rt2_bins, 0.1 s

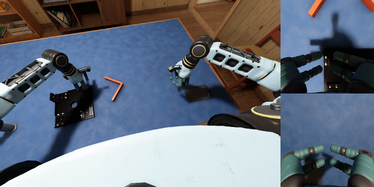R 382 -265 866, -3 21 -98, 99 10 0, 10, tips 19 -13 109, 19 13 109, -19 13 109, -19 -13 109. L 511 226 810, 2 -12 -99, -100 -7 -1, 22, tips 19 20 108, 19 -18 107, -19 -18 107, -19 18 107. Base. Camera 114 -14 1367, 43 -10 -90, -22 -97 0

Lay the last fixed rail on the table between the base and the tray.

0 128 128 128 128 128 128 233 128 128 128 128 128 128 128 128 128 128 128 128 128 128 128 128 128 128 194 128 128 128 128 128 128 128 128 128 128 128 128 128 128 128
